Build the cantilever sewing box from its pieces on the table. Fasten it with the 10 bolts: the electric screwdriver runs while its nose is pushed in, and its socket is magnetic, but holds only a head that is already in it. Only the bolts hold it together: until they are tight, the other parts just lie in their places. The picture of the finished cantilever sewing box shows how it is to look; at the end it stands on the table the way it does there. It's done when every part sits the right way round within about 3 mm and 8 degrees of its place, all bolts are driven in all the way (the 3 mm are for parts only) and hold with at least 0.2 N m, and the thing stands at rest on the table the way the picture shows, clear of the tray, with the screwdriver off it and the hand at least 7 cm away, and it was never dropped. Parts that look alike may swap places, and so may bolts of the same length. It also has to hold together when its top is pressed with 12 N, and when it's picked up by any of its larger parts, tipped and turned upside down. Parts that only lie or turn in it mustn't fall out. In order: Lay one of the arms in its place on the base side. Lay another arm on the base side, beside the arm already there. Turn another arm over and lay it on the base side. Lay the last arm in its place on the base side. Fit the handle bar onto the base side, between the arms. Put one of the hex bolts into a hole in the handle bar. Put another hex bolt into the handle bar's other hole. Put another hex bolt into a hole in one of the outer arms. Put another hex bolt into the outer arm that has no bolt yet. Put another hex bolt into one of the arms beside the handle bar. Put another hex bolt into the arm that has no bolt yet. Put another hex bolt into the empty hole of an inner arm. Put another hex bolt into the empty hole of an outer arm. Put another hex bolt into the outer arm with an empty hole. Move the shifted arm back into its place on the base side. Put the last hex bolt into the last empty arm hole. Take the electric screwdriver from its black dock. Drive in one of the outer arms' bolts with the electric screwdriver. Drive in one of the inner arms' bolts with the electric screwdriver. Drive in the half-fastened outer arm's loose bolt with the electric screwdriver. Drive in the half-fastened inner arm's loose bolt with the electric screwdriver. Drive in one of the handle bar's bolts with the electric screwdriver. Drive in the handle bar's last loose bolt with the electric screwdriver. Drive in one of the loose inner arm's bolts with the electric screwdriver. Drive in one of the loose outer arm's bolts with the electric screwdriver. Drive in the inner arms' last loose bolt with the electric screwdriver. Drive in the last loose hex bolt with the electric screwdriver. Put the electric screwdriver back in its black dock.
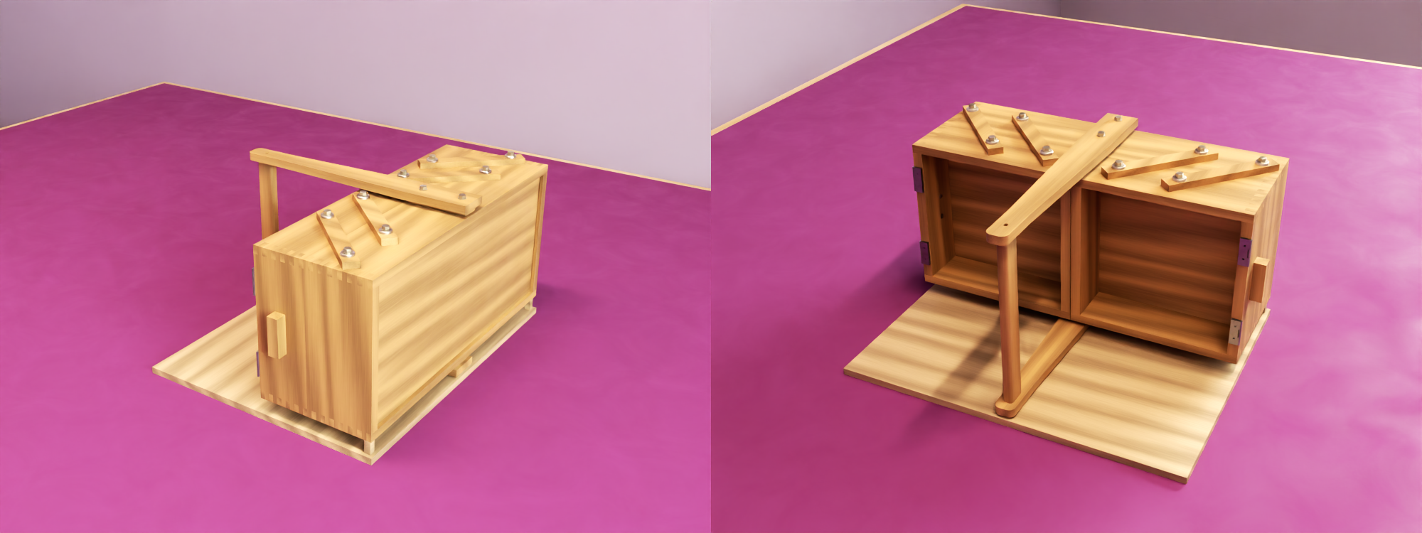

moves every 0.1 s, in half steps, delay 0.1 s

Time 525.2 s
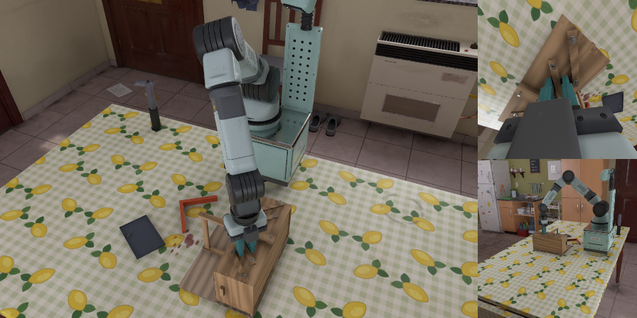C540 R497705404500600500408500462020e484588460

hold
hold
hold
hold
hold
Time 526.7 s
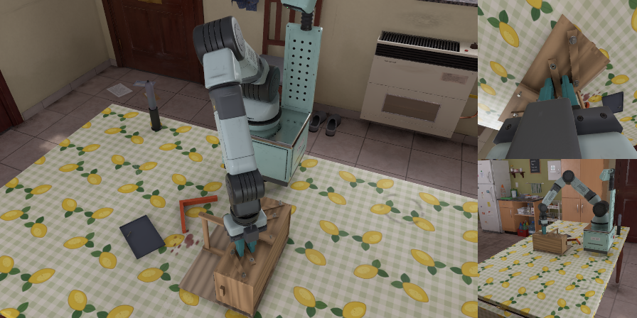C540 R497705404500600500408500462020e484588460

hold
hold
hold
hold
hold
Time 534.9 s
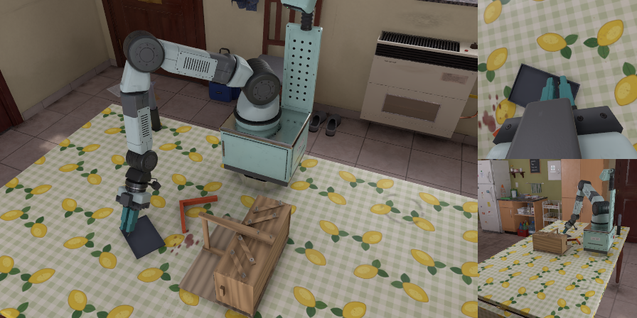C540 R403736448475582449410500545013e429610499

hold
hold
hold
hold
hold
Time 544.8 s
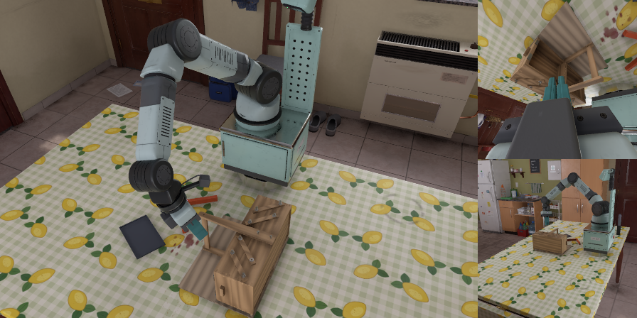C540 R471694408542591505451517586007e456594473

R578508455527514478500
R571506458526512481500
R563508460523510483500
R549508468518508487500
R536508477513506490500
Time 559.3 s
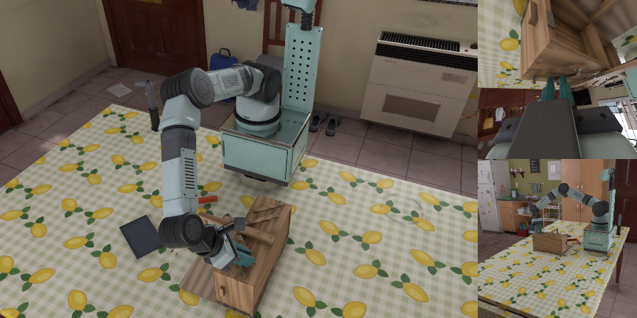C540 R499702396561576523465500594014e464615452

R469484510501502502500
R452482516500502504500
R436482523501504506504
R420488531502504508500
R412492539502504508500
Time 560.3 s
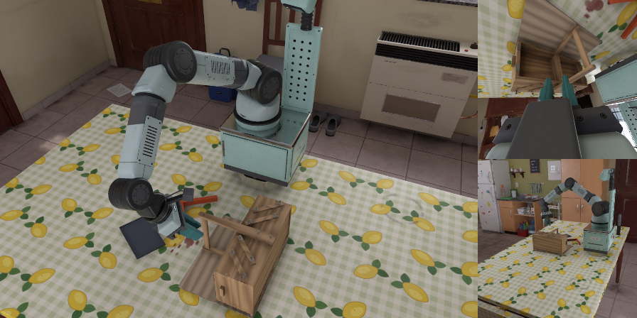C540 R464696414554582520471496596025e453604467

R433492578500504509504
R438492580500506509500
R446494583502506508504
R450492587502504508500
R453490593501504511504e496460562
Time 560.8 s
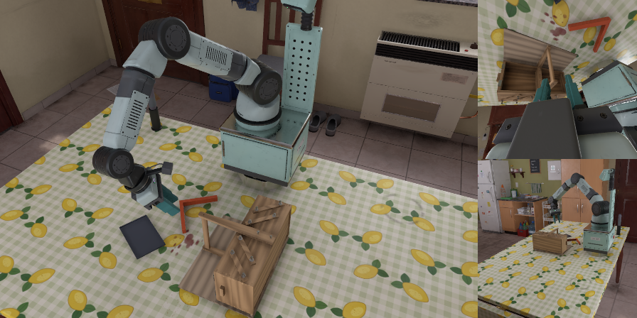C540 R447694435549586517476494597032e448595481

R460488594501506511500
R465490596500506509504
R465492600500506509500
R467492599501506511505
R465490600501506511500
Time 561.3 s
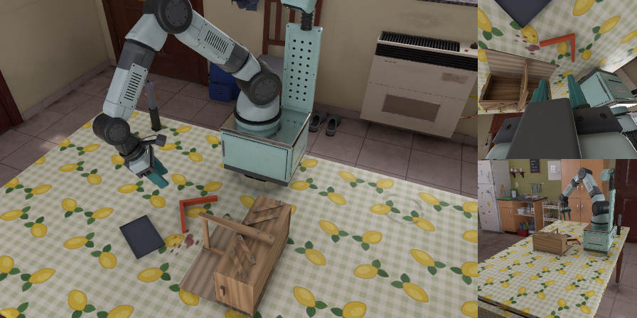C540 R437691461541590515482492598045e450584498

R466490593500506509503
R463490592501506511500
R461488591501506511500
R457486593501508511500
R453488593501508511500
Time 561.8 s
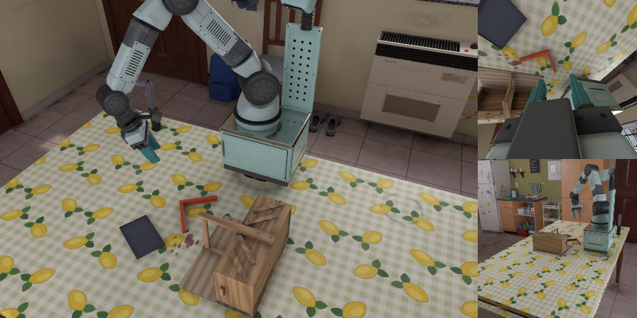C540 R427688486533594512489491599048e454576511

R448490588499506512500
R444490588499506512505e501496546
R444490588498506510500
R445490590500508509500
R446490592500508509497
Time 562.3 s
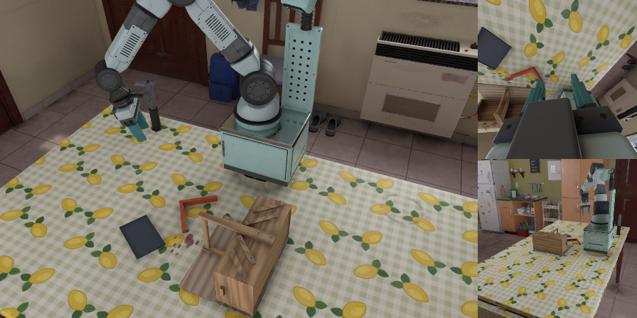C540 R413686510525596509496492600053e456574522

R447492595498506510500
R450494596498506510500
R453492597500506509500
R458492595500506509500
R463492597500506509500
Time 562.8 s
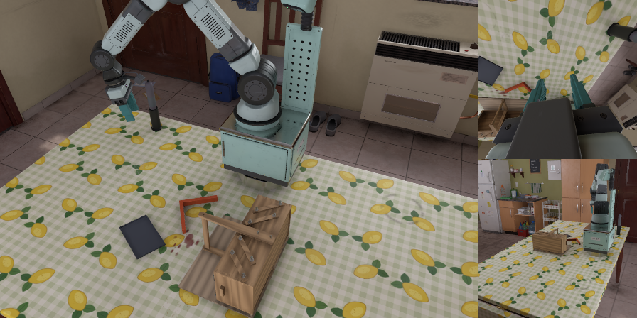C540 R401684532518598506502493600050e454575532

R471490599498506510500
R478488599497506508500e504506551
R485488600499506507500
R492490596499506507500
R500494595498506510500
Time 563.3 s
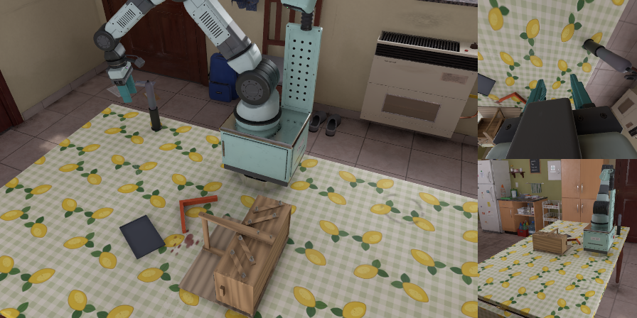C540 R393681561511599503509496600050e454577544

R509494600498506510500
R516494601499506507500
R521494592499506507500
R525498583499504507500
R528498575498504505500
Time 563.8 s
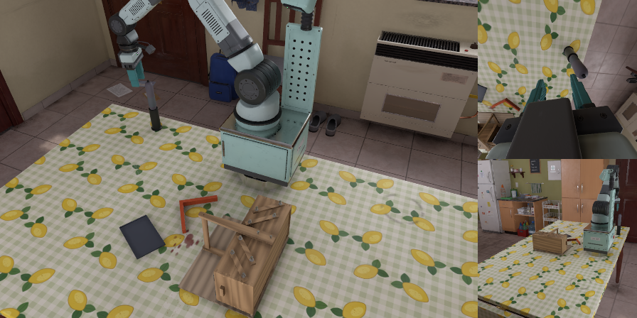C540 R397679586503600501514498599050e458578555

R523500560498504505500
R515502542
R508506523
R502506510500502500500
hold
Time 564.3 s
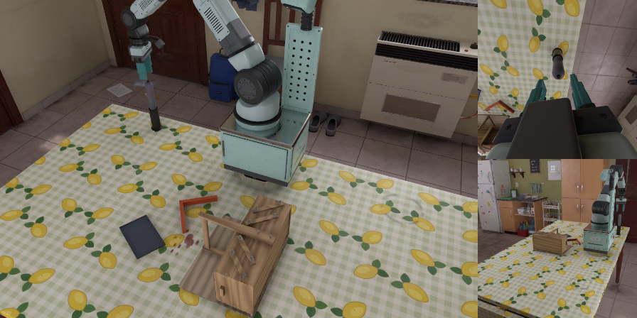C540 R401680597500600500516500599050e461579562

hold
hold
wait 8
R500506500e504502509
R500516500
R500530500
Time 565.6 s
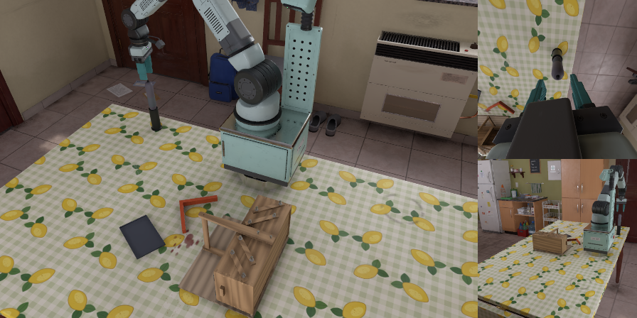C540 R401680598500600500517500599050e461579562

R500544500
R500556500
R502564499
R500560500
R500554500
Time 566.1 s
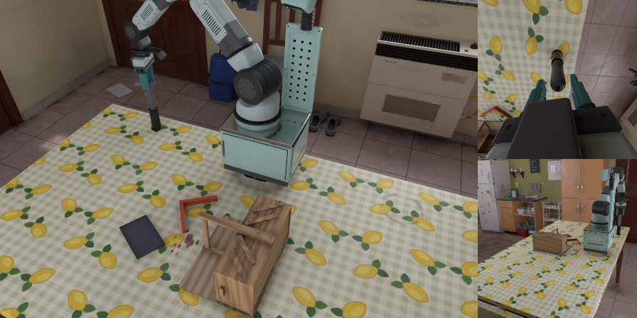C540 R401693598501600500517500599050e457584566

R499542498
R500530500
R502520499
R503510501
hold
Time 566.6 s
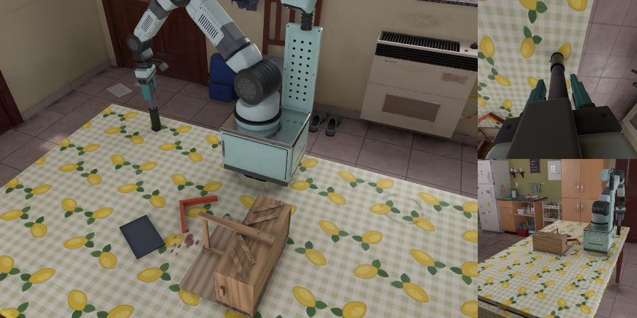C540 R401703597500600500517500599050e454589568

R501502502
R500500500500500500468
R500500500
hold
hold
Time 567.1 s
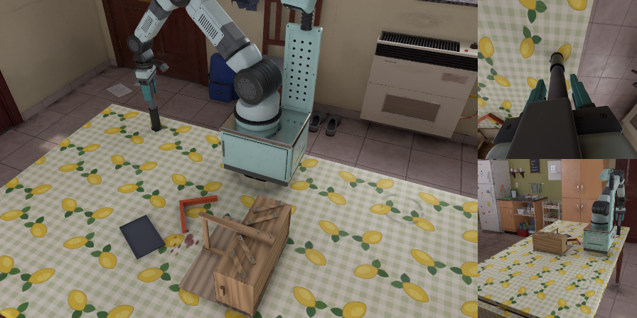C540 R401703598500600500517500599044e454589568

hold
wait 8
R500498500
R502492499
R502480499
R501462502
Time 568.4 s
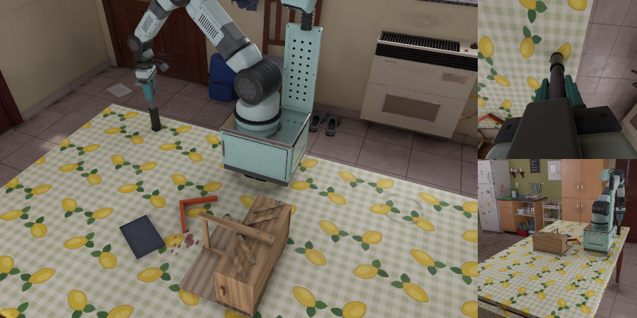C540 R402703597500600500517500599032e454589568

R499446503
R499434503
R498428501
R496424495
R491428486
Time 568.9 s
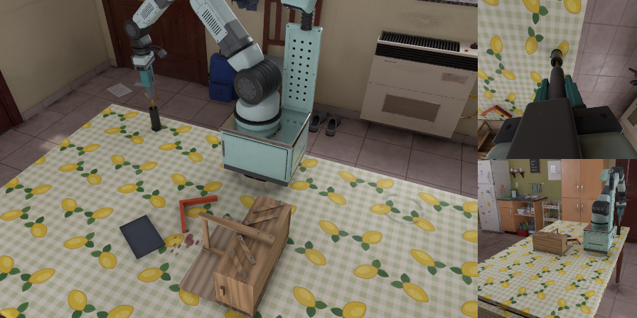C540 R402687598500600500517500599032e459583565

R485438472
R478454453
R467468429
R467478416e498488468
R469484409
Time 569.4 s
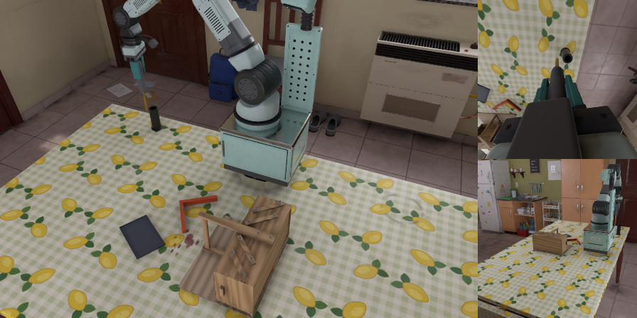C540 R396675586500600500517500599032e461577557

R475486404
R483488402
R491490400
R502490400
R511490400
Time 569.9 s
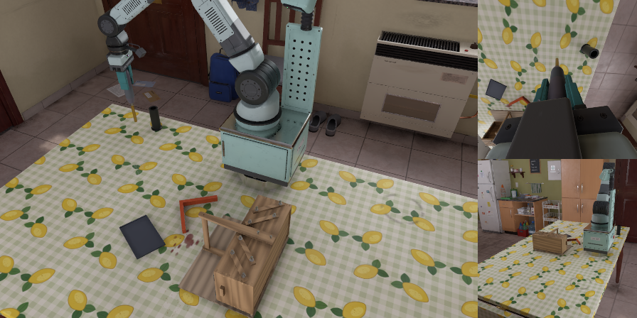C540 R392672560500600500517500599032e461573546

R516488398
R522488399
R529490401
R534492403
R540492402
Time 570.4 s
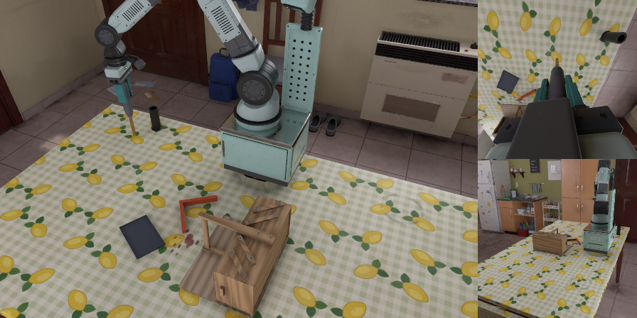C540 R397670534500600500517500599032e466568534

R543492407
R550488408
R553488411
R554488413
R554488413
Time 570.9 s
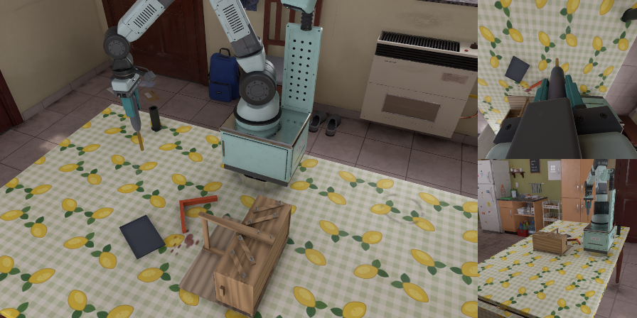C540 R410667510500600500517500599032e475563525

R552484414
R551484415
R547486412
R545488411e511498486
R540488406
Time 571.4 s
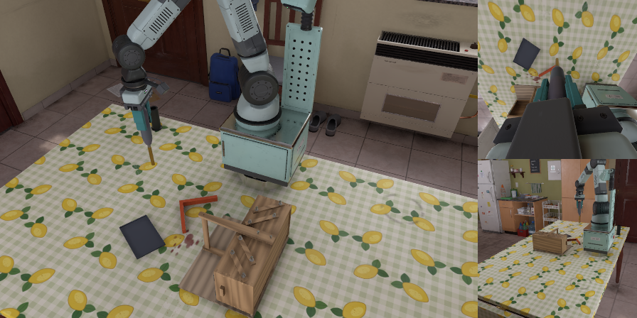C540 R422664489500600500517500598032e483561519

R535488404
R532488403
R530488402
R531488400
R531488400
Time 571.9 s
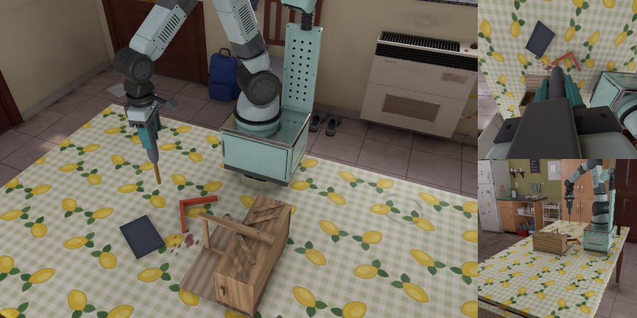C540 R433661461501600500517499599032e482562513

R532486399
R531488402
R533490401
R535494400
R539492404
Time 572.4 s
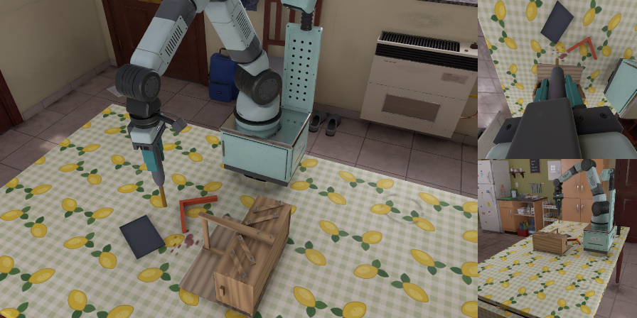C540 R441659434501600501517499599032e477566501

R545492408e488524450
R550492413
R555492415
R561490418
R566492423
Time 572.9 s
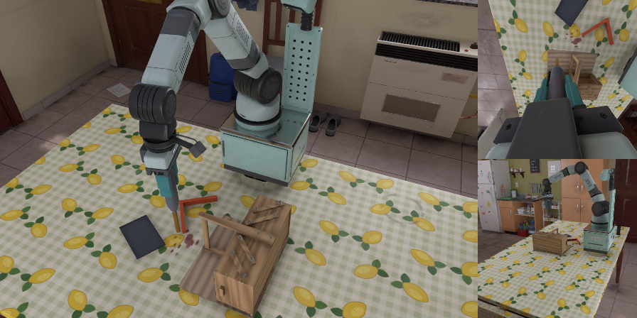C540 R454657411501600501517499599032e475572487

R572492427
R575492434
R584490439
R586492447e525518460
R587492455
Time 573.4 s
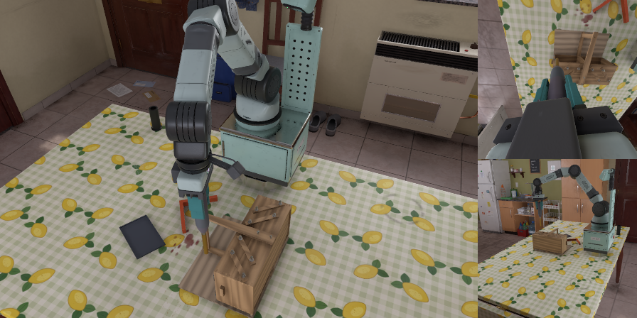C540 R474655393500600501517499599032e480578473

R587492464
R575490472
R557492480
R538494487
R523496492
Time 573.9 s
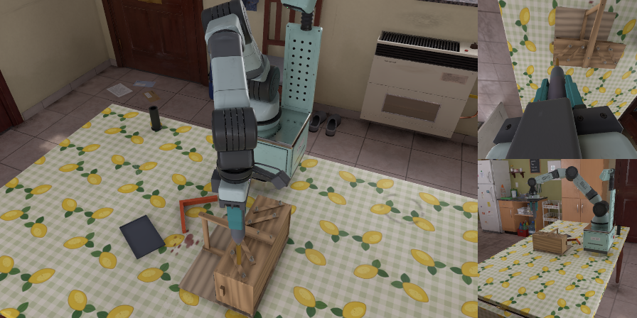C540 R493653385500600501517499599032e488581466

hold
R502498499
hold
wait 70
R500502500
R500510500
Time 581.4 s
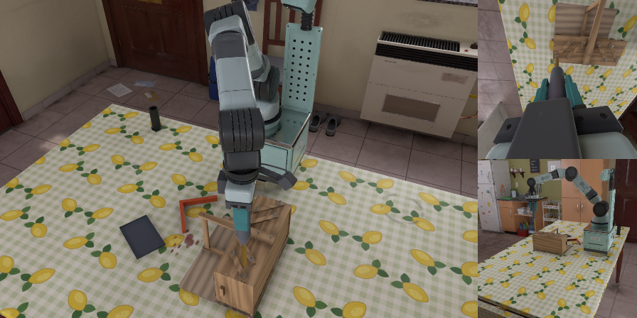C540 R495653384501600500517500599032e490582465

R500520500
R498530501
R498530501
R500522500
R500510500
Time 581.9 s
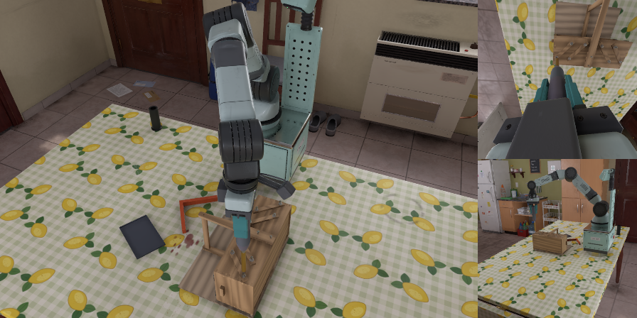C540 R495660385501600500517500599032e489583464

R500502500
R500498500
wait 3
R500500500
hold
R500502500
R500504500
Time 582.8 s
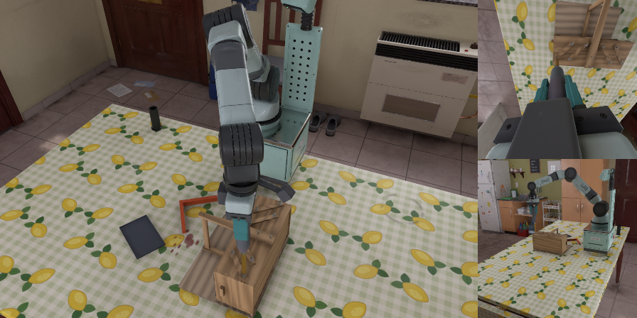C540 R495661385501600500517500599032e489583464

R500506500
R500506500
R500506500
R500506500
R500508500
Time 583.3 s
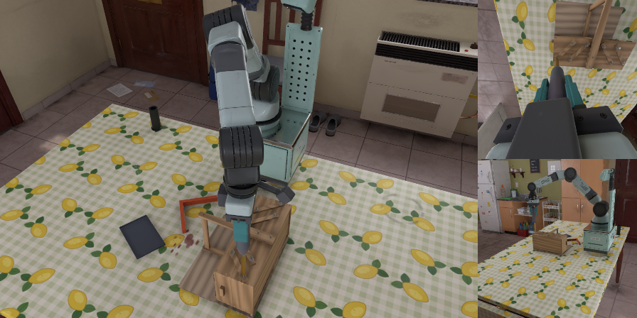C540 R495662384500600500517500599032e489583463

hold
hold
hold
hold
hold
R500506500
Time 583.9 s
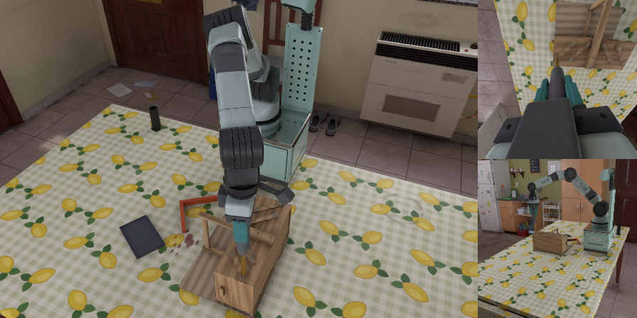C540 R495663384500600500517500599032e489583463

R500508500
hold
hold
R503508501
hold
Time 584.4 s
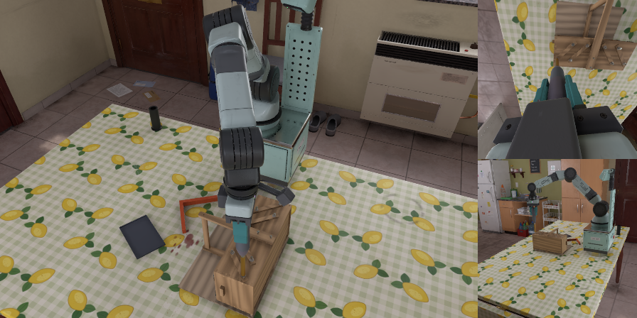C540 R495663384500600500517500599032e489584463

hold
R501508502
hold
R500508500
hold
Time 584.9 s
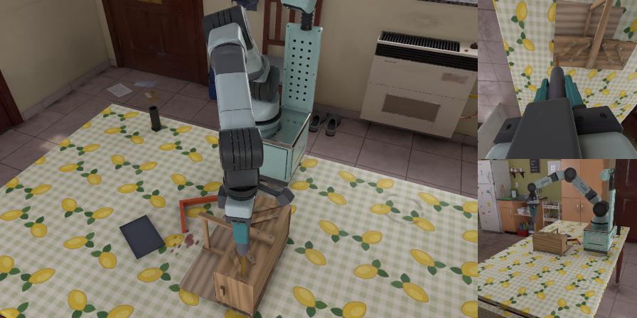C540 R495663384501600500517500599032e489584463

hold
hold
hold
hold
hold
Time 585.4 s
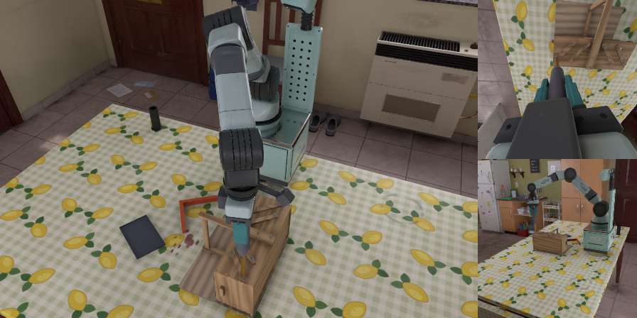C540 R495664384500600500517500599032e489584463

hold
R500508500
hold
hold
R501508502
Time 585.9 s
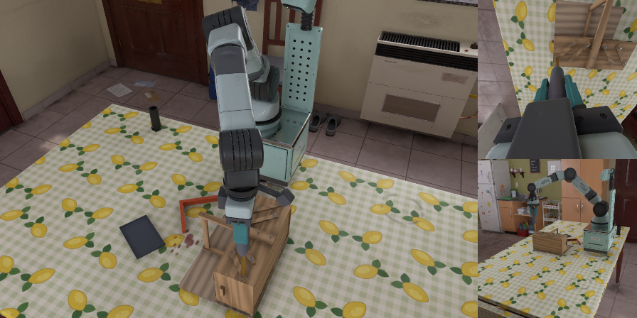C540 R495664384500600500517499599032e489584463

hold
R500508500
R500508500
hold
hold
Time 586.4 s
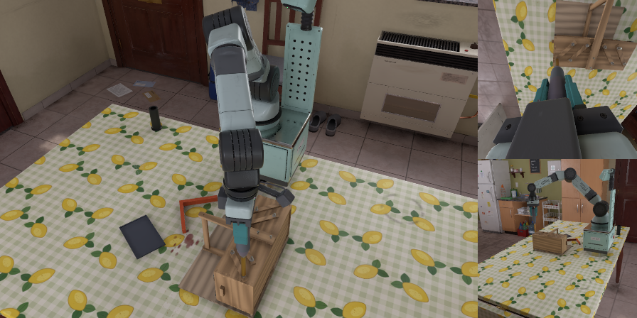C540 R495664384500600500517500599032e489584463

R500510500
hold
R500508500
hold
R501508502
